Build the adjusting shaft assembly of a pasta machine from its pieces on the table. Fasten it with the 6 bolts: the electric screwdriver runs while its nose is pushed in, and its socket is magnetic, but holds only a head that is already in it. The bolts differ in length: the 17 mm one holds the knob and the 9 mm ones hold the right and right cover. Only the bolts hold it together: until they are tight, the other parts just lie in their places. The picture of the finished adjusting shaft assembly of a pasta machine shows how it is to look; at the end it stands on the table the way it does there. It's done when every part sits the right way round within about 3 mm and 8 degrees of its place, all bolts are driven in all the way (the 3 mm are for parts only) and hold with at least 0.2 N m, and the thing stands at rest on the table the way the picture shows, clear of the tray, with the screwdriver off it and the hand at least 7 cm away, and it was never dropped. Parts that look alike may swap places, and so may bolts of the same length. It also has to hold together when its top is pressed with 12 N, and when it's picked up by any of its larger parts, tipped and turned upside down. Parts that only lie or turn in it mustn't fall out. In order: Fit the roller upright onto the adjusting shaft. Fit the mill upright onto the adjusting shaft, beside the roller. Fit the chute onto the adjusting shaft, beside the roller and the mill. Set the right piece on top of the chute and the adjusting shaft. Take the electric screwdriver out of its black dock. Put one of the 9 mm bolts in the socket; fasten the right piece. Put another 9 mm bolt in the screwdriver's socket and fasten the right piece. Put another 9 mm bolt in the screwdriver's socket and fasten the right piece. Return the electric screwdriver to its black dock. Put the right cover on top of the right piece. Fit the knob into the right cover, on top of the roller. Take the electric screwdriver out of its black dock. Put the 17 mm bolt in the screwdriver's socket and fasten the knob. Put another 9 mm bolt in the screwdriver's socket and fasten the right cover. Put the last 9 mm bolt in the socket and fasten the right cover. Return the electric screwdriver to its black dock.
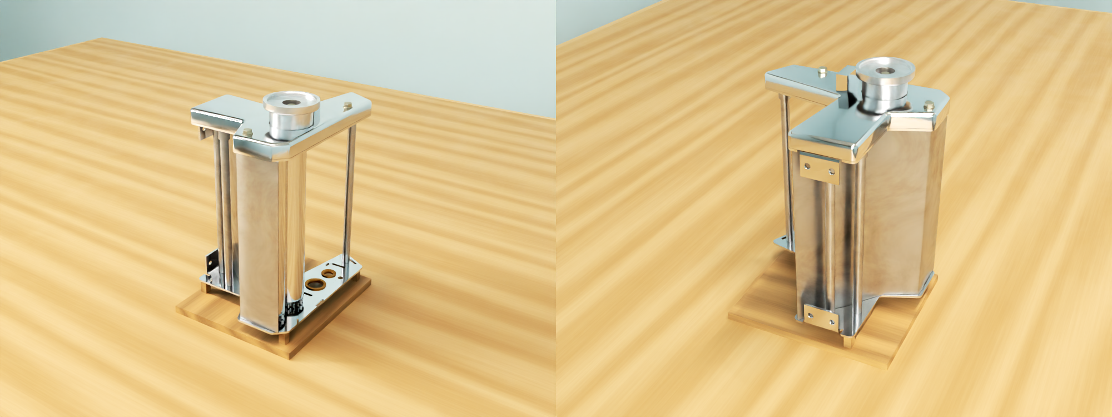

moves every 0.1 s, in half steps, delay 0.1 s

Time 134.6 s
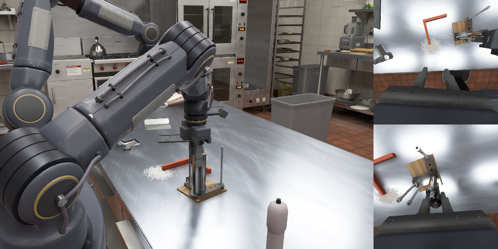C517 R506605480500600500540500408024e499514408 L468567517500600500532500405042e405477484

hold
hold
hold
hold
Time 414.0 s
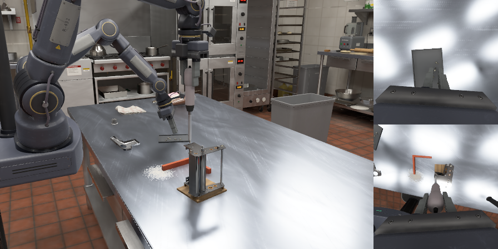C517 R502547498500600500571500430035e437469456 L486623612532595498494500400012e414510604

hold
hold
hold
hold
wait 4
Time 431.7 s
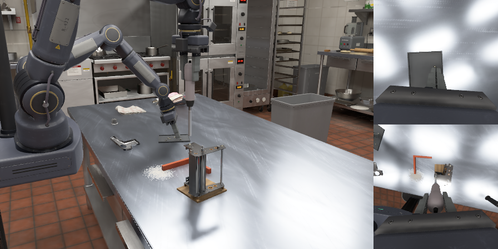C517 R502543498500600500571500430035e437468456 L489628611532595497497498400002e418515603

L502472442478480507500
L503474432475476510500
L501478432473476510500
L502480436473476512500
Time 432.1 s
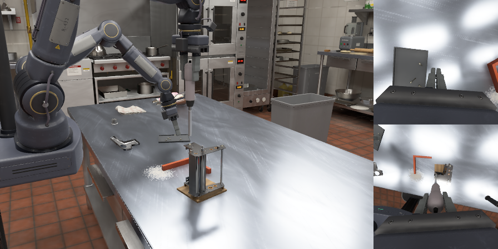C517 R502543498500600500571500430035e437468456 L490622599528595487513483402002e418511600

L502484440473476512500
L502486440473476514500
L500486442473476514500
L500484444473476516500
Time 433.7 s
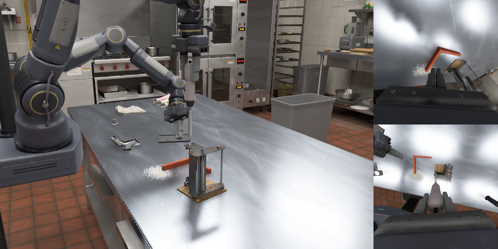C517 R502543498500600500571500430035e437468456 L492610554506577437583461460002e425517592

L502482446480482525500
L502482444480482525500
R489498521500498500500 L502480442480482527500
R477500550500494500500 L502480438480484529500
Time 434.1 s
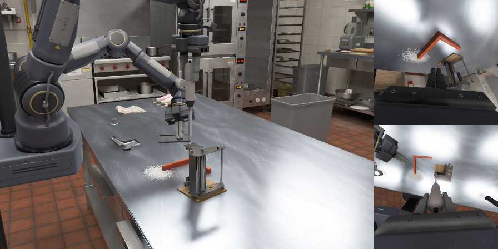C517 R502543498500600500571500430035e437468456 L492607542501568426593473476002e428520590

R469502576500488500500 L502480436480484529500
R466502587500486500500 L504480434482486529500
R469504576500488500500 L504480434484488525500
R472510564500490500500 L504480436486490523500
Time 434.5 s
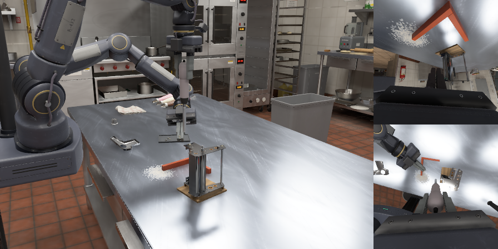C517 R496544513500600500577500436035e438469461 L493603529496557418599492489002e431524585

R483518539500494500500 L501486458489492515500
R489524521 L499494482
R494520504 L498498498
L496498500500500500500
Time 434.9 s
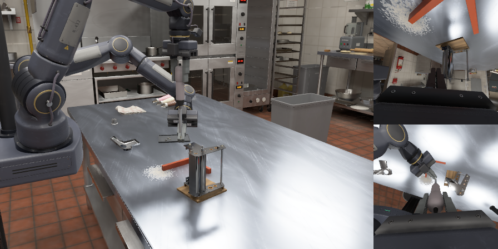C517 R494549521500600500579500439035e440470466 L494601522495552415600500494002e433526582

R498498498
R498496500
L498498500
hold
L498498500
hold
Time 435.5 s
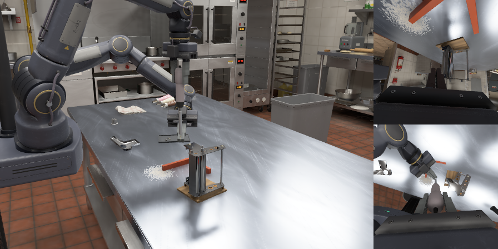C517 R494549521500600500579500439035e441470466 L494601522495552415600500494002e433526582

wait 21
R496498500
R494502500
R494504500
R496502500
hold
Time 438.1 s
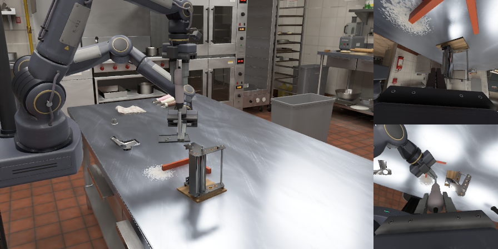C517 R493550521500600500579500439035e441470466 L494601522495552415600500494002e433526582

hold
R498498500
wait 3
R496498500
hold
hold
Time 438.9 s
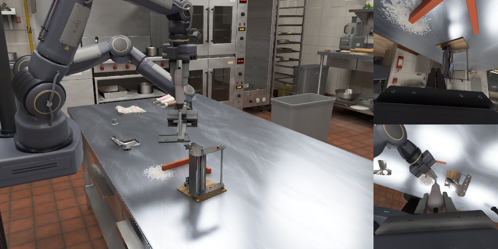C517 R493551521500600500579500439035e441470466 L494601522495552415600500494002e433526582

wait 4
R498498500
hold
hold
R498498498
hold
hold
R496498500
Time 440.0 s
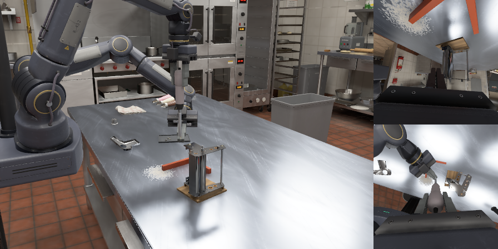C517 R493551521500600500579500439035e441470466 L494601522495552415600500494002e433526582

hold
hold
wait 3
R502498502
R506500504
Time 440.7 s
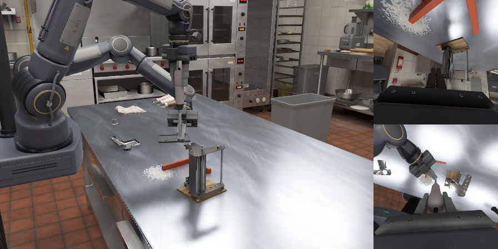C517 R493551521500600500579500439035e441470466 L494601522494552415600500494002e433526582

R508500501
R504500496
R496498494
R490498495
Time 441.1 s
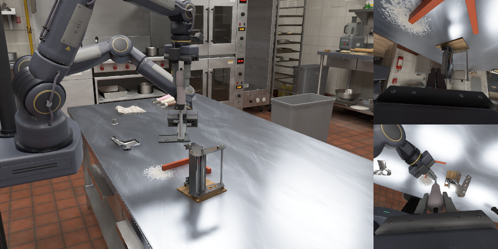C517 R495551521499600500579501439035e442471467 L494601522495552415600500494002e433526582

R490498499
R492498503
R494498506
R498498506
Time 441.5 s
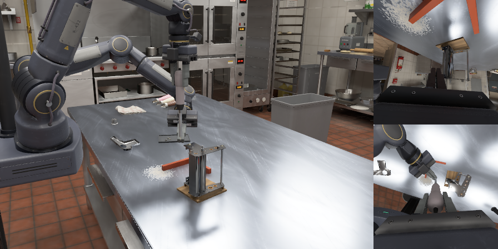C517 R493551520500600500579500439035e441470466 L494601522494552415600500494002e433526582

R502498504
R504498500
R500498496
R494498494
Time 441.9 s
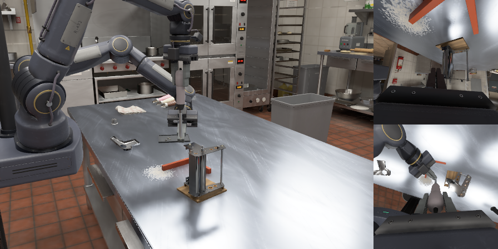C517 R494551521499600500579500439035e442471467 L494601522495552415600500494002e433526582

R492498497
R496498502
R498498504500524500500
R498498504500558500500
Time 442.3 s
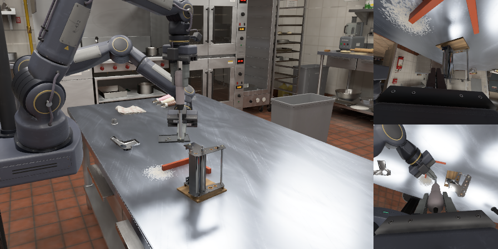C517 R494551521500600500578500438035e441470467 L494601522495552415600500494002e433526582

R498498502500582500500
R498496502502588500500
R498496500502588500500
R498496500502588500500
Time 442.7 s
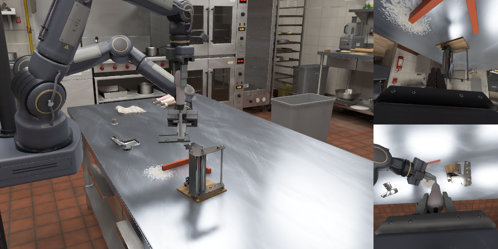C517 R494551521500600500540500408035e440470469 L494601522495552415600500494002e433526582

R498498502502590500500
R498498502502586500500
R498498502502556500500
R498496500502516500500
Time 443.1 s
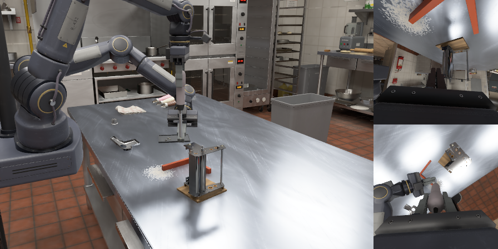C517 R494552521500600500479500402035e438469471 L494601522494552415600500494002e433526582

R498496500502486498500
R498498498502476498500
hold
R498498498500500500500
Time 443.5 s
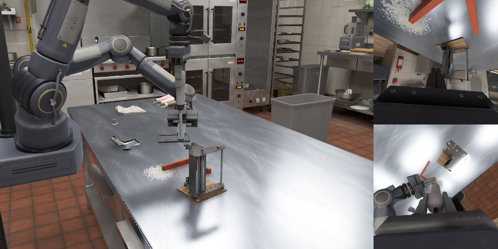C517 R494552521500600500479500402035e438469471 L494601522495552415600500494001e433526582

R496498500500506500500
hold
hold
R498496500
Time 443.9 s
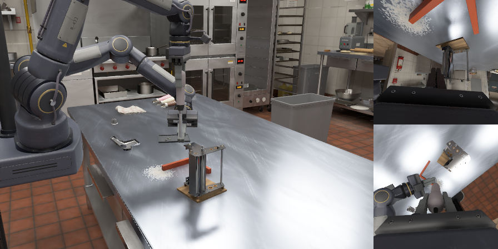C517 R494552521500600500479500402035e438469471 L494601522494552415600500494001e433526582

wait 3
L498500500500500500515
L498500500500500500509
hold
hold
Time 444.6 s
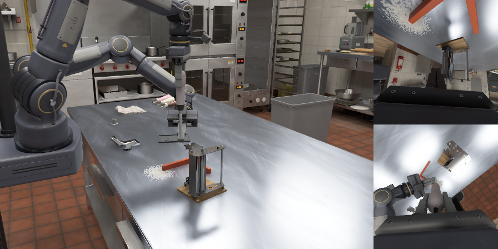C517 R494552521500600500479500402035e438469471 L494601522494552415600500494001e433526582

hold
hold
R498490498 L497494508
R498470496 L492482529504502498500
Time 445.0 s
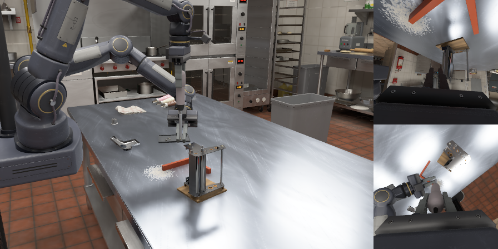C517 R494552521500600501479500402035e438469471 L494601522494552415600500494010e433526582

R500450494 L481474551508504493500
R501440486 L465470569511506489500
R504444474 L447470580515508487500
R509458455 L440470584521510485500
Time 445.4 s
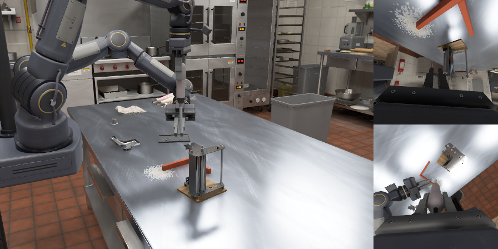C517 R494544519500600501479500402035e436468469 L491597531495556417600496491010e429519586

R516474439 L436472585525514484500
R523488420 L434472587525516482500
R524496414 L434472589527518482500
R521500422 L434472589529518482500
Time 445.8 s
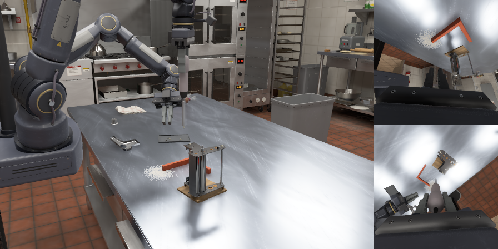C517 R498538505500600501479500402035e434467461 L477590551496570429597485480010e415499594

R514506441498500498500 L436474585529520484500
R511520457 L436474585529522484500
R506530474 L438474584529522486500
R501534488 L438472586529522486500
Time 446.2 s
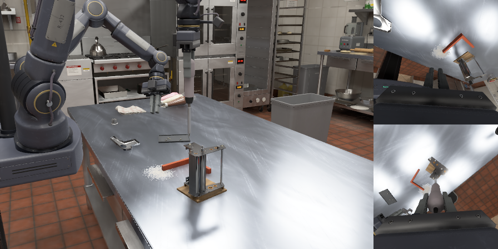C517 R502541494500600500479500402035e433467458 L464585568497584445591479463010e402487595

R498528496 L438472586529522488500
L436472587529524488500
L436472585529524490500
R498496500 L436470587530524492500
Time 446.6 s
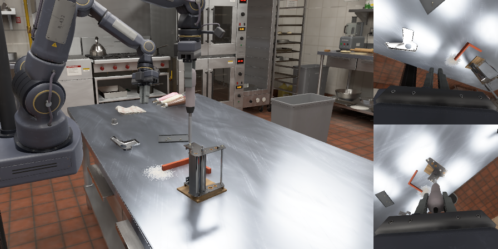C517 R502547493500600500479500402035e434467458 L453580584498592461583480448010e392480595

L434470591530524492500
L436470587528522494500
L436470587526522496500
L436470587526520496500
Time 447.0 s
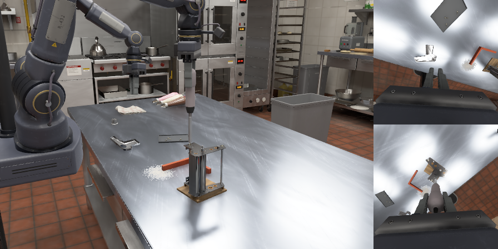C517 R502546493500600500479500402035e434467458 L440575602499598481572487431010e379473593

L436472585522518497500
L439470580520516499500
L452476563514512501500
L474486534
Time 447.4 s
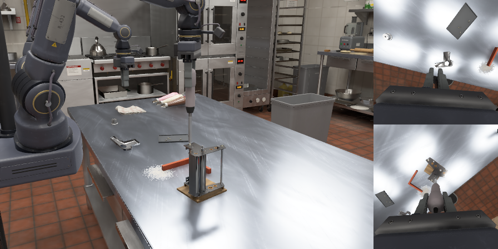C517 R502546493500600500479500402035e434467458 L426568622500600498561498421010e366469591

L491496509502502500500
hold
hold
hold
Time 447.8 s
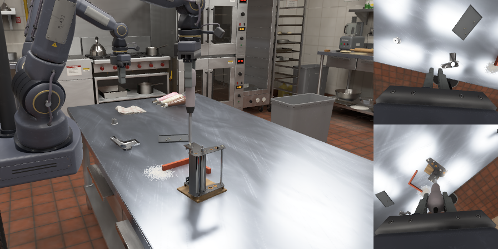C517 R502546493500600500479500402035e434467458 L425567624500600499559500419010e365469591

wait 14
R498498500
R496502500
R496502500
R498502500
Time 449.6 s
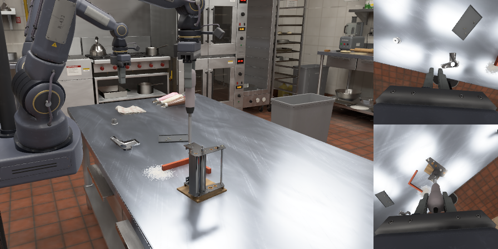C517 R502547493500600500479500402035e434467458 L425567624500600500559500420010e365469591

hold
hold
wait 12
R496498498
R496500498
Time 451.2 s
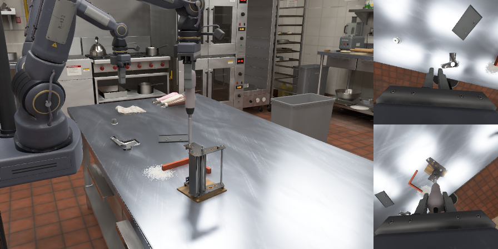C517 R502547493500600500479500402035e435467458 L425567624500600500559500420010e365469591

hold
R498500498
hold
hold
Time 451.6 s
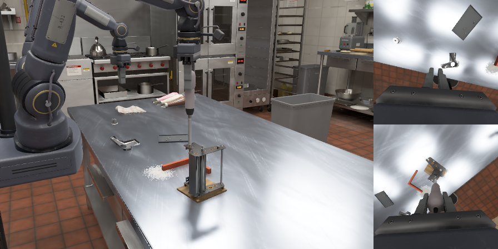C517 R501548493500600500479500402035e434467458 L425567624500600500559500420010e365469591

R500498500
R500500500
R498500500
R494498500
R494498498
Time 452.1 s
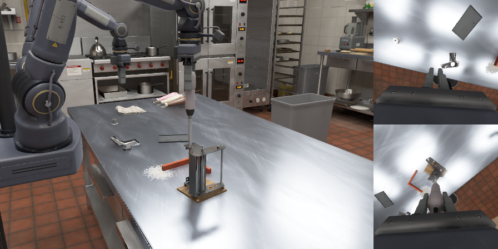C517 R502549493500600499479500402035e435467458 L425567624500600500559500420010e365469591

R496498496
R500500496
R502500498
R500500500
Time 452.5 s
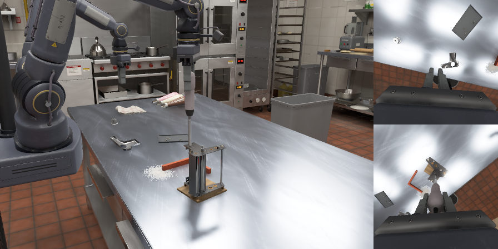C517 R501549493501600500479500402035e434467458 L425567624500600500559500420010e365469591

R498498502
R494498502
R494498498
R496500496
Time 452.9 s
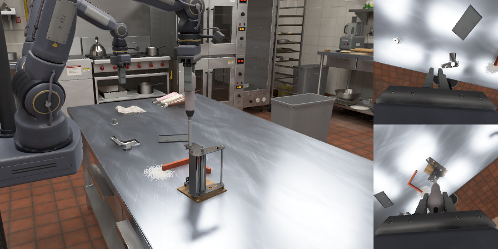C517 R502549493500600499479499402035e435467459 L425567624500600500559500420010e365469591

R500500494
R502498498
R502500500
R498500504500500500500
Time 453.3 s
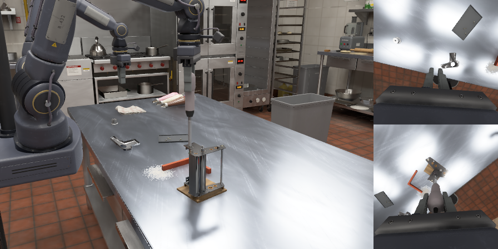C517 R502549493500600500479500402035e435468459 L425567624500600500559500420010e365469591

R494500502
hold
R498500498
hold
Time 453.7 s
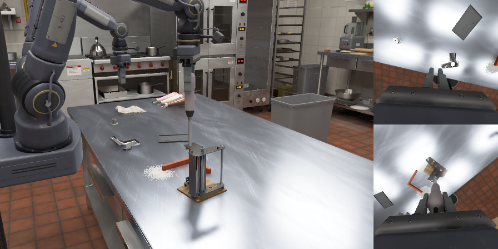C517 R501549493501600499479499402035e435467459 L425567624500600500559500420010e365469591

hold
R498500498
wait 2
R498502500
R498504500
R498506500
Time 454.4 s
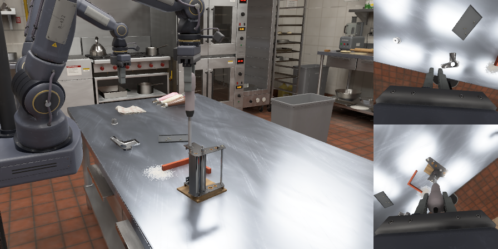C517 R502550493500600500479500402035e435467458 L425567624500600500559500420010e365469591

hold
R498504498
R498506498
hold
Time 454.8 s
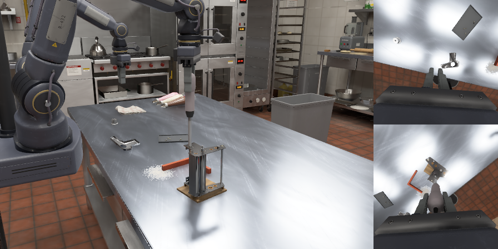C517 R502550493500600499479500402035e435467459 L425567624500600500559500420010e365469591

hold
R498506500
hold
hold
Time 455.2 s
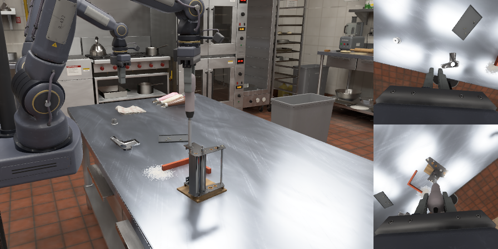C517 R502550493500600500479500402035e435468459 L425567624500600500559500420010e365469591

R498506498
hold
hold
R498506498
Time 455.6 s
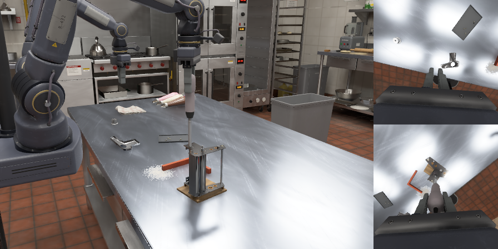C517 R502551493500600500479500402035e435468459 L425567624500600500559500420010e365469591

hold
hold
R498506500
hold
